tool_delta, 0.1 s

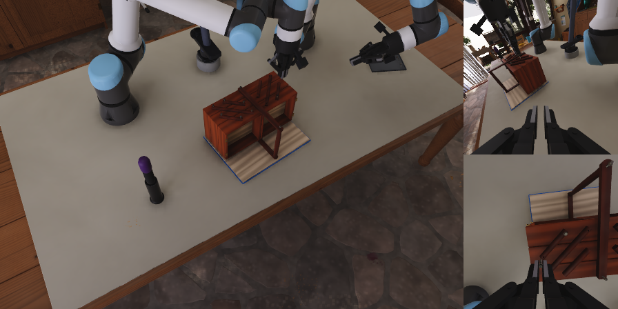R 173 885 918, 0 100 0, -87 0 -50, 5. L 450 925 1016, -89 42 -15, -1 31 95, 10. Camera 1119, 0 83 55, 100 0 0

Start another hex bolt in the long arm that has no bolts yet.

R496506509500500500495 L475528465480488520500
